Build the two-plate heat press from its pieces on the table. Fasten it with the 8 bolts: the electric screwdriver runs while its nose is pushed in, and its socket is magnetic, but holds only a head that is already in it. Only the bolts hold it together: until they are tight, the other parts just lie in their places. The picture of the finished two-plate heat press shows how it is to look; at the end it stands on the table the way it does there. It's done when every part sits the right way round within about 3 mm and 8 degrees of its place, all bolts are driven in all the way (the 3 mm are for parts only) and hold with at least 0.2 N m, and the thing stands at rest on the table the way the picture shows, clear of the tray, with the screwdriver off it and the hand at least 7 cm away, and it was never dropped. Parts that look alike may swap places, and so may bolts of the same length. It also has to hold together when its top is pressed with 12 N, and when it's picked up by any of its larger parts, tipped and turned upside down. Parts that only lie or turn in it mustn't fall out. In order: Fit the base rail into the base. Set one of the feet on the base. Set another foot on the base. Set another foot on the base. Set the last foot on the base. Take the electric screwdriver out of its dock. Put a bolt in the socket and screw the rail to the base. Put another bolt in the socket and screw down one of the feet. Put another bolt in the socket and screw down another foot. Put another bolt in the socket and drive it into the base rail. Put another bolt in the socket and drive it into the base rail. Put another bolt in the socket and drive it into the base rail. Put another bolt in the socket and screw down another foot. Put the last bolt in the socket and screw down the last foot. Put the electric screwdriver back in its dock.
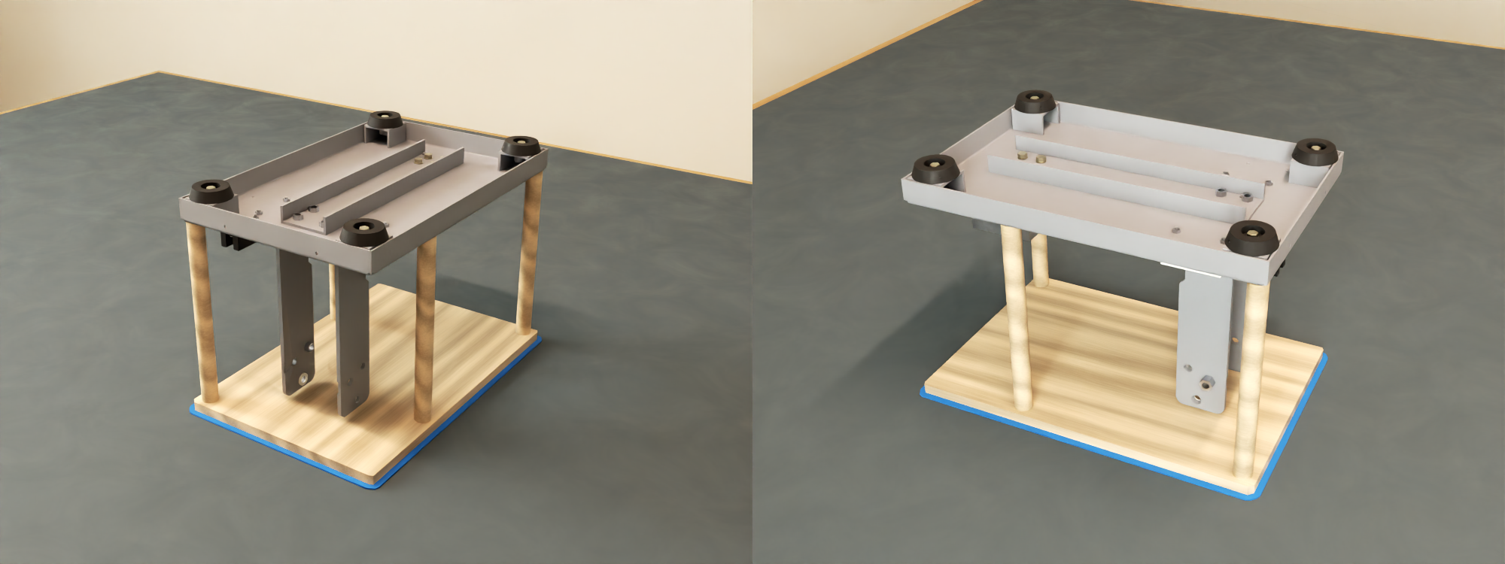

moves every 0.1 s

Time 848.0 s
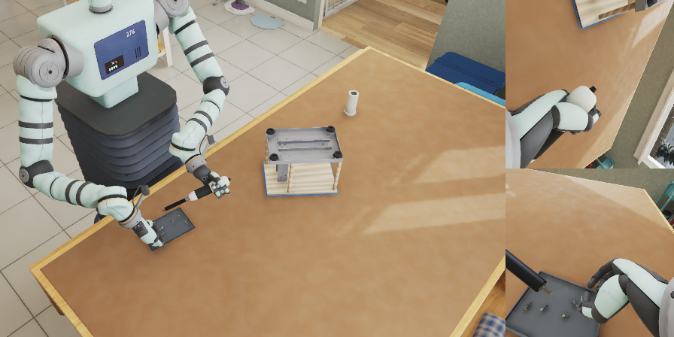C546 R431774448526581552545538419003t515528590i515551592m506537562e342738477 L477745463545479413465406505000t531447587i517471564m504473561e467728570

hold
Li501491478
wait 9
L503497503
L509495505
L513487508502500498500
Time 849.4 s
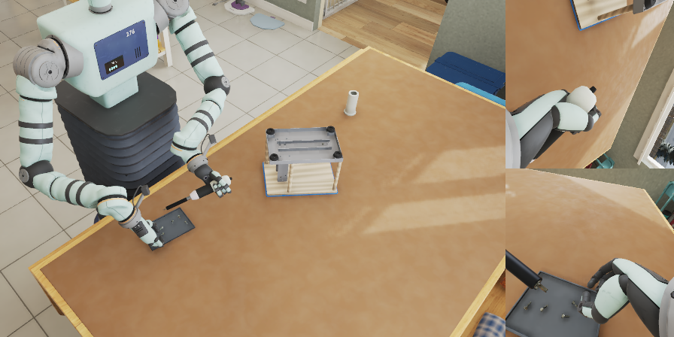C546 R431774448526581552545538419003t515528590i515551592m506537562e342738477 L479744463545479413466406505000t531447587i516471564m504473561e468728571

L515474511504499494500
L514461512506497491500m500487486e521483500
L511451511508496488500
R500498502499497499500 L508447510509496486500
R502498504498493498500 L506447509509496485500e520470489
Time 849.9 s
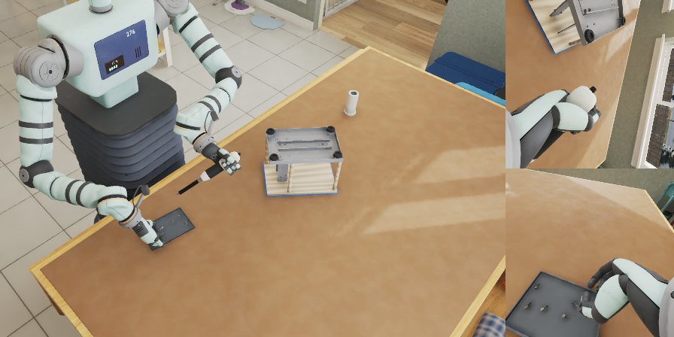C546 R431774449525581553547537420003t515528590i515551592m506537562e342738477 L486724469545481413448415492000t531447587i516471564m504473561e479719570

R503497505496489496500 L506447511509496485500
R503496506495485495500 L507446513509496485500
R503496507495483495500 L509447514509496485500e520461493
R503496508495483495500 L511448515509496485500
R503496508496483495500 L514453519509496485500i501491478
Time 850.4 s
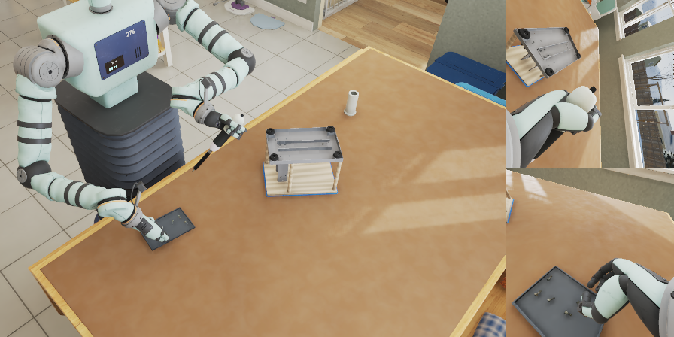C546 R432773451518584551570526433003t515528590i515551592m506537562e341737476 L490697476545483412428436475000t531447587i516471563m504473561e490699567

R503496507496483495500 L518460525510495485500e521463510
R503495507495483495500 L523471532510495485500
R503495508495483495500 L528483539509496485500e521478533
R503496508495484495500 L530492543509496485500
R504496508495484495500 L531496545509496485500m501488486
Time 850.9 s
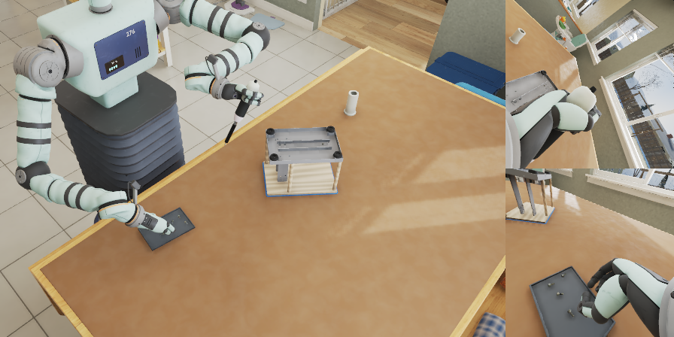C546 R434772455510587548589514457003t515528590i515551592m506537562e341735473 L503684493547486413415465460000t531447586i516471563m504473561e501685581

R503496508496483495500e508501497 L530499544509496485500e513490545
R503496508496483495500 L530501543510495485500
R503496507495483495500 L527508539510496485500
R503496506495483495500 L522518533508496486500
R503497507496483495500 L515521524507497489500e499505521
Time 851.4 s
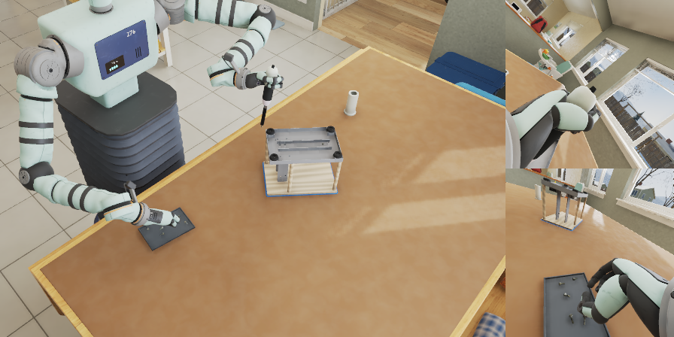C546 R436771459503591542599502488003t515528590i515551592m506537562e345735472 L518689515549488414413497451000t531446586i516471563m505473561e506683605

R503498507496484495500 L509516515505498492500
R501503505496488496500 L505508508
R500508503498493498500 L501502503501499499500
R499508501
hold
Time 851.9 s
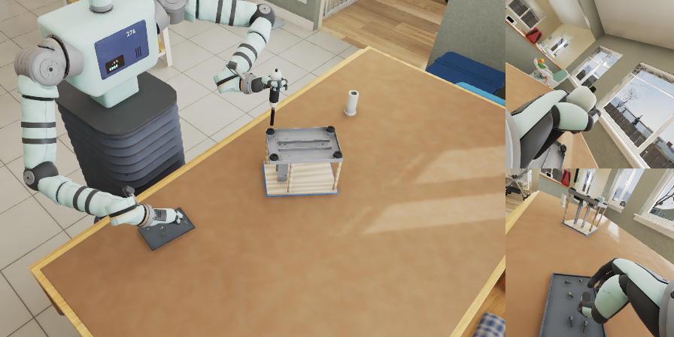C546 R437773461501592538600496507003t515528590i515551592m506537562e348735472 L521694519550488414414506449000t531446586i516471563m505473561e505684608

hold
Lm500488486
R500499501
hold
hold
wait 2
